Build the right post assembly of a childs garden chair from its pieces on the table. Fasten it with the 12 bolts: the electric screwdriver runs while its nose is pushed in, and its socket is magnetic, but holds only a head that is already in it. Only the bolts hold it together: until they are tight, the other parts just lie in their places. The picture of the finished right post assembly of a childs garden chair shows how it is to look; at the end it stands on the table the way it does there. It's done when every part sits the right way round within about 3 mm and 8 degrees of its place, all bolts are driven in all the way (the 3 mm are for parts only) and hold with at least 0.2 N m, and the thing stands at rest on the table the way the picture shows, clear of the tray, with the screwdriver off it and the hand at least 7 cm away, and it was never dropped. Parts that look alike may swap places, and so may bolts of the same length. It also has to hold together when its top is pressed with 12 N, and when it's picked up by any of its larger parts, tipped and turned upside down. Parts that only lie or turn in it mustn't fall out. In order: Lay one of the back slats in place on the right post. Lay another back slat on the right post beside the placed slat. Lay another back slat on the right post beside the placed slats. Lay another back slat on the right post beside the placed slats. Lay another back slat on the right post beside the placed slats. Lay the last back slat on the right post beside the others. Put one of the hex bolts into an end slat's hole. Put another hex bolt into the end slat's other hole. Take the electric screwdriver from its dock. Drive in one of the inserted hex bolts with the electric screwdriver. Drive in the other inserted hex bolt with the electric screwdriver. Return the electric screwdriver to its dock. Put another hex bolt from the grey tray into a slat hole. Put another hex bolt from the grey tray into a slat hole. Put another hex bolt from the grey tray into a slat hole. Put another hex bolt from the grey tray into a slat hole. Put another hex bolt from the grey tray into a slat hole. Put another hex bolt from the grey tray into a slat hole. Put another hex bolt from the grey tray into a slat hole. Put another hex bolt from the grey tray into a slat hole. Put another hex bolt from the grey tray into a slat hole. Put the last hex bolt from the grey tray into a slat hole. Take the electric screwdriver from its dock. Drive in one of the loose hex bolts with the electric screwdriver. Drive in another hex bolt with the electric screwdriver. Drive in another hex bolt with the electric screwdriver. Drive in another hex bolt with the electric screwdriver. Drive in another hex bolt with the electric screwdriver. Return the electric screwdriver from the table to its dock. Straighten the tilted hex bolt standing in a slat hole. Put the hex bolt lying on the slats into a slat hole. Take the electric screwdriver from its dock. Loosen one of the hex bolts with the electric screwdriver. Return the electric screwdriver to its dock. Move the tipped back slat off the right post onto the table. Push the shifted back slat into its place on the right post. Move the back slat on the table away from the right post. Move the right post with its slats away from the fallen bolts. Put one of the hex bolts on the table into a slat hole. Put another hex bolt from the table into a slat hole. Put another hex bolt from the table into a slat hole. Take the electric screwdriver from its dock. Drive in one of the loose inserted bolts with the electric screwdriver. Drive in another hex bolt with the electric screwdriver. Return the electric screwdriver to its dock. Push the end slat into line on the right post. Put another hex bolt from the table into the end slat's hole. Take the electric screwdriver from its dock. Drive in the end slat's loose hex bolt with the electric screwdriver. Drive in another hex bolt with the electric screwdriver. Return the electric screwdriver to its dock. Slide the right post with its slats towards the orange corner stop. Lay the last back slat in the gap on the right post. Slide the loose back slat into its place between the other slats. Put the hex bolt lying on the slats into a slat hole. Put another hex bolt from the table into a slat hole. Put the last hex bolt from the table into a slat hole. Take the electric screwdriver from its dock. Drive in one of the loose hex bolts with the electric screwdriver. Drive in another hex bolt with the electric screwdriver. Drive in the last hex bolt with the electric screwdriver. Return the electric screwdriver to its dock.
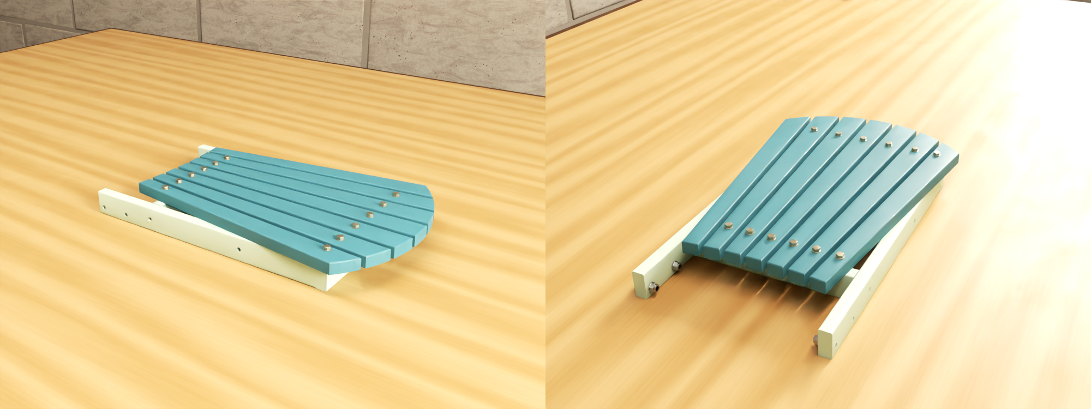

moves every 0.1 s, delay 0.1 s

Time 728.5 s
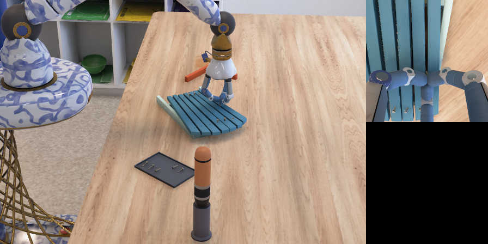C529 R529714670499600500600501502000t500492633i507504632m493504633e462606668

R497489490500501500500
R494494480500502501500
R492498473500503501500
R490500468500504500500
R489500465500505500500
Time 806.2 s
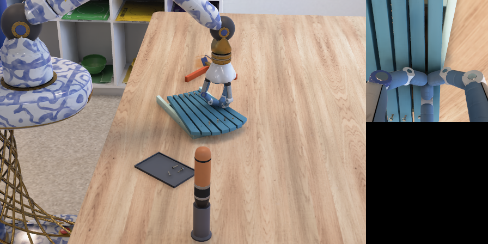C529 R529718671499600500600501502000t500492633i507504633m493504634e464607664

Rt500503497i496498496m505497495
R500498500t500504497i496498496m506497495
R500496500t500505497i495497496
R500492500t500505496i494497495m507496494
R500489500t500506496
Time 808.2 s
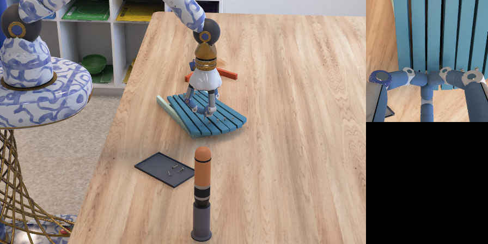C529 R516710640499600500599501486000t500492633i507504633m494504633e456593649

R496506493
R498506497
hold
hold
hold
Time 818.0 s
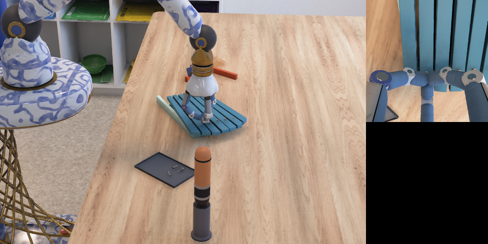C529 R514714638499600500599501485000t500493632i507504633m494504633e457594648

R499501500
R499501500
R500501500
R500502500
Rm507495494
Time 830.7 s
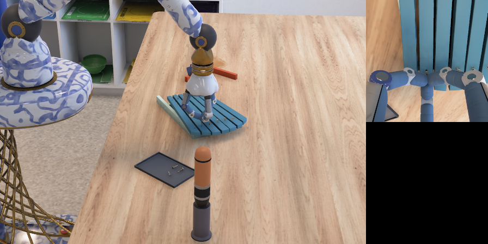C529 R514713638499600500599501485000t500493632i507504633m494503632e456594648

R500501500
R500501500
hold
R500501500
R500501500
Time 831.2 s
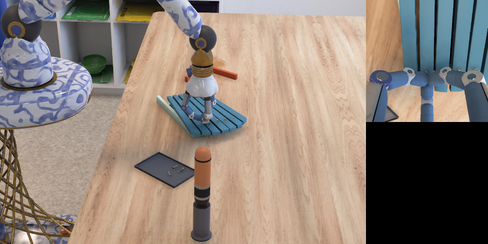C529 R514714638499600500599501485000t500493632i507504633m494503632e457594648

R500502500
R500502500
R500502500
R500502500
R500503500
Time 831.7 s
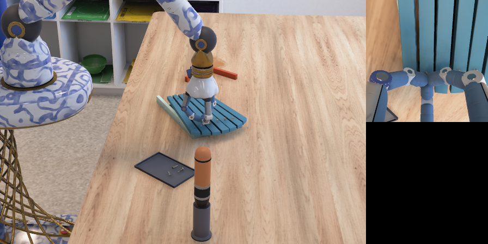C529 R514715638499600500599501485000t500493632i507504633m494503632e457595648

R500503500
R500503500
R500502500
R500502500
hold
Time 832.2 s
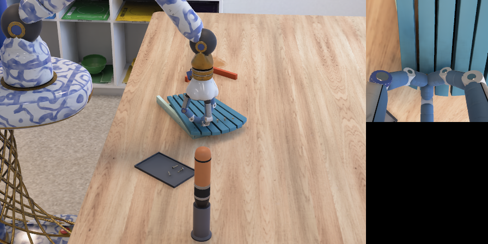C529 R514716638499600500599501485000t500493632i507504633m494503632e458595648

R500501500
R500500500
hold
hold
hold
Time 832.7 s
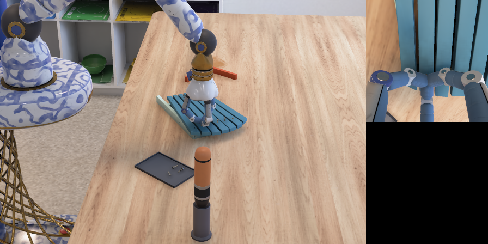C529 R514716638499600500599501485000t500494631i506503632m495503631e458596648

hold
hold
hold
hold
Rt500503498i495497496m505497496
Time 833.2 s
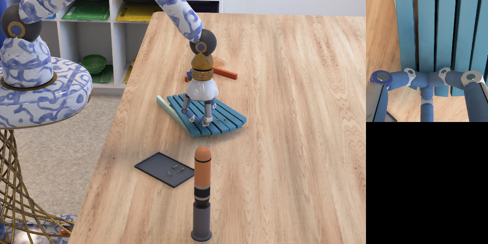C529 R514716638499600500599501485000t500494631i506503632m495503631e458596648

Rt500499500i499499499m500500499
Rt500495501i504502500m496503500
Rt500494501i505503501m494503501
hold
hold
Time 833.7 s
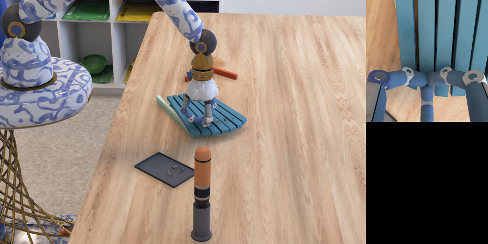C529 R514716638499600500599501485005t500489632i509505632m491505632e458596648

R499498500
R499496500
R500493500
R500490500
R500491500
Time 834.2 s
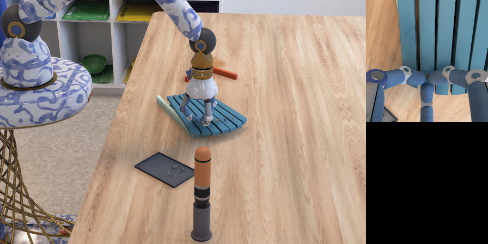C529 R514715638499600500599501485009t500488632i511506633m489506632e457595648

hold
hold
hold
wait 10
R500499500
R497494497
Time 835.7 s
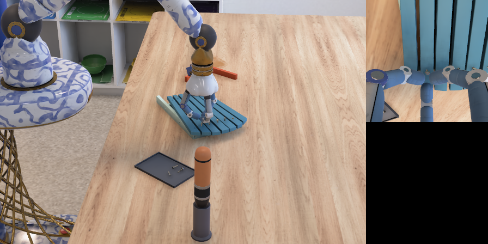C529 R514713638499600500599501485009t500488632i511506633m489506632e456593648

R494487492500501500500
R488486483500506500500
R483489475500513500500
R477494467500521500500
R473497463500528500500
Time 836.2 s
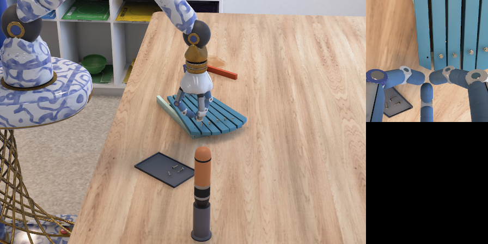C529 R508707628500600500595500468009t500488632i511506633m489506632e451588644

R471499460500533501500
R470500460500534501500
R470500461500534501500
R471500462500533500500
R474502464500530500500
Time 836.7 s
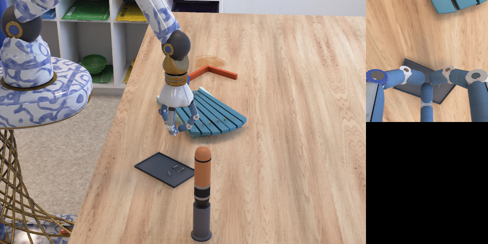C529 R495707609500600501565501424009t500488632i511506633m489506632e448585639

R476504467500527500500
R480508471499521500500
R483513475499513500500
R487517481500506501500
R491519487
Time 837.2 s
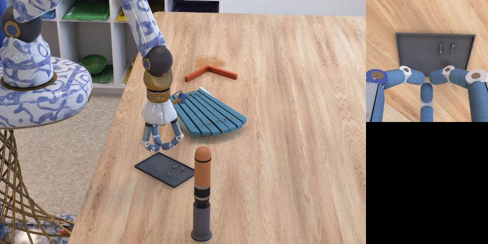C529 R485712593500600501532501405009t500488632i511506633m489506632e447586631

R495517492
R497515495
R499509498
hold
hold
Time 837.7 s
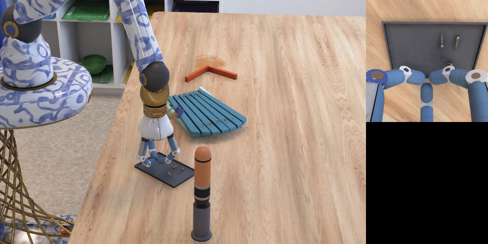C529 R483719589499600501531501405009t500488632i511506633m489506632e450592626

R500500500
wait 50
R500499500t500498500i502501500m498502500
R501493501t500492500i507504500m493504500
R502485502t500498500i502501500m498501500
R505477504t500495500i505503500m495503500
R508475505t500498500i502501500m498501500
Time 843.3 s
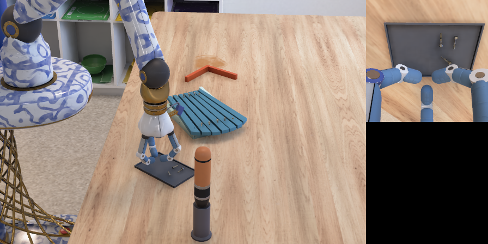C529 R483716590500600501531501405018t500483632i515509633m485508632e449590627

R514479508t500492500i507504500m494504500
R518487511500501500500t500498500i502501500m499501500
R518497512t500494500i505503500m495503500
R516504510t500499500i501501500m498501500
R512508507t500493500i506503500m494504500
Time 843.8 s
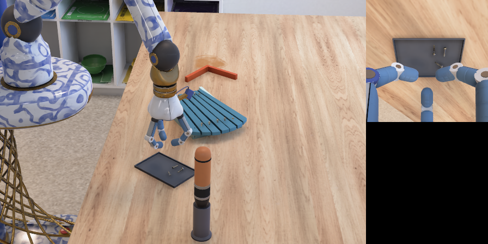C529 R490708595500600501531501405029t500477632i519511633m481511632e448587633

R508510504t500491502i509505503m490506503
R503508502t500488507i513508509m487507509
Rt500485514i514508513m488507512
R500500500t500483511i513507508m485509510
Rt500482506i516509505m484509506
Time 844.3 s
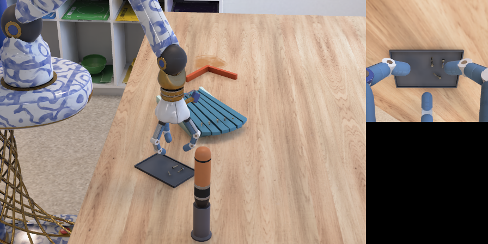C529 R494711597500600501530501405061t500462640i534520641m466519641e451590634

Rt500482501i517510502m483510502
Rt500482499i517510501m484509500
Rt500487500m489506500
Rt500493500
hold
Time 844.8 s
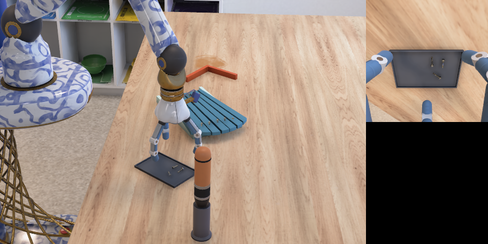C529 R494711597500600501531501405115t500435646i557533647m443533647e451590634

hold
hold
hold
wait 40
R500497499t500506500i495497500m504498500
R499492496
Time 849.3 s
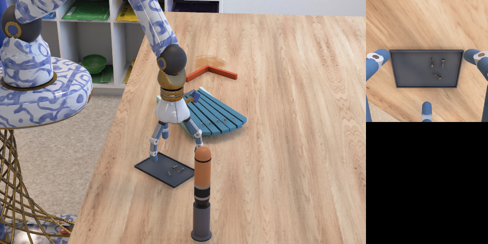C529 R494711597500600501531501405119t500432646i558534646m441534647e451590634

R498489493500496500500t500510500i492495500m507496500
R498491491500486500500t500508500i495497500m509495500
R499495491500477500500t500507500i492496500m510494500
R499498492500473500500t500505500i495497500m510494500
R498500492500472500500t500505500i492496500m510494500
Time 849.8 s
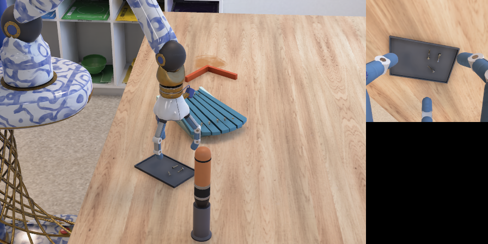C529 R493707593500600501556501417092t500446646i547527646m454526647e448588630

R498500491500471500500t500506500i490494498m509495497
R498501492500471500500t500507500i489494496m510494492
R499502492500472500500t500508499i489494492m509495490
R499503493500472500500t500510494i489493488m507496491
R499504493500472500500t500511489i490494490m504498494
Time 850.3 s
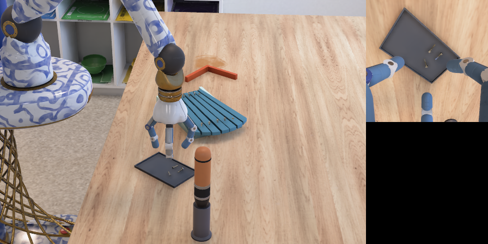C529 R493708588499600500590501456060t500457645i531518638m469518637e446589624

R499507494500477500500t500512488i491494495m507496496
R499512493500487500500t500511492i492495498m510494497
R499516493i490494500m510494499
R498518494t500505499i491495500m509495499
R499516497t500504500m510494500
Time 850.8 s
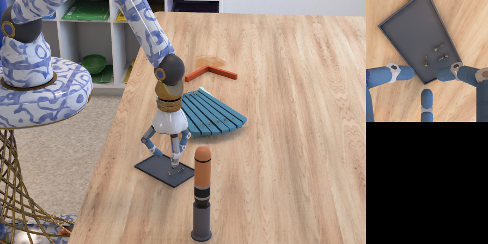C529 R492715585499600500597501477030t500473633i517510633m481511633e447593618

R499513498t500504500i495497500m505497500
R500509498t500504500i496498500m505497500
Rt500507500
R500501500t500511500
Rt500504498i495497497m505497497
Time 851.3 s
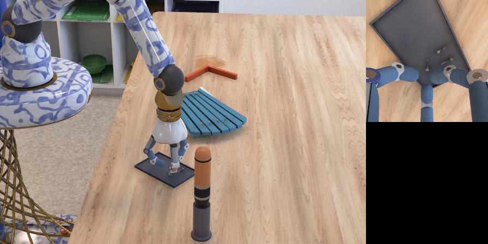C529 R492719584499600500597501476014t500482633i512507633m488507633e449595617

Rt500507495i488493492m512493492
Rt500510492i484491486m516491486
Rt500508495i489494491m511494491
Rt500499504i505505504m495505504
hold
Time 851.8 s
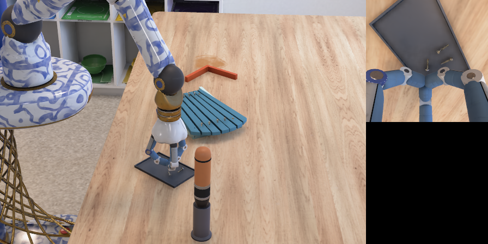C529 R492719584499600500597501476000t500489629i506502629m494502629e449595617

hold
hold
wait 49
R500501500500499500500
R500506500
R500512501500498500500
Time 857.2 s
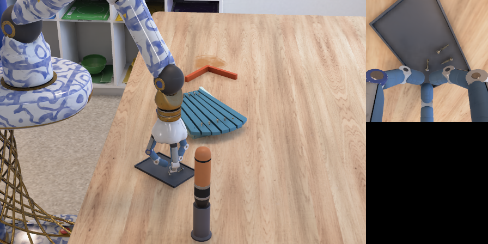C529 R492719584499600500597501477009t500487632i511506632m489506632e449596617

R500515501
R500514501
R500511500
R500508500
R500504500
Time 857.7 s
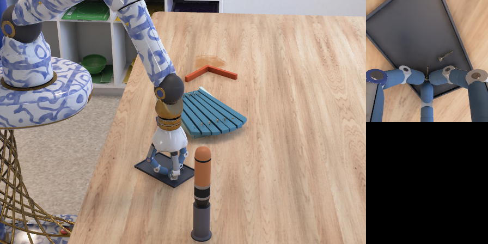C529 R492726585499600500598501478009t500487632i511506632m489506632e451600615

hold
Rt500503500i498499500m502499500
Rt500505500i496498500m504498500
hold
Rt500504500i496498500m504498500
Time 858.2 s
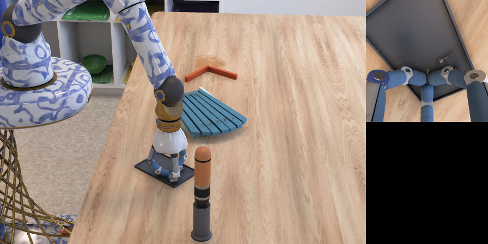C529 R492727585499600500598501478003t500491632i508505632m491505632e451600615

Rt500500499i499499499m501499499
Rt500502498i496498497m504498497
Rt500504497i494496495m506496495
Rm506496495
hold
